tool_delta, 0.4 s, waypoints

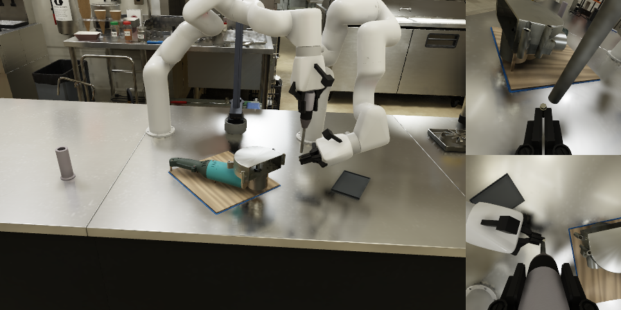R 249 395 1065, 9 98 -17, -90 1 -43, 38. L 272 598 1075, -94 34 -7, -19 -34 92, 2. Camera 674, 1 48 88, 100 -3 0

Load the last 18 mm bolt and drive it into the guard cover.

R500500499500500500462 L503501500500500500498
